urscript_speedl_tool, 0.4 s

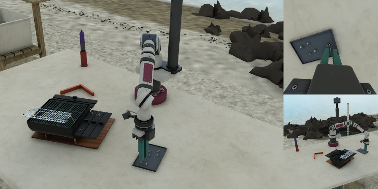R 17 795 950, 0 100 0, -68 0 -73, 10. Camera 839, 1 49 87, 100 -1 0

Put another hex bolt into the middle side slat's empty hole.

speedl(in_tool([-0.037, -0.001, 0.047, 0.00, 0.00, -0.07]), a=5)
rq_move(222)
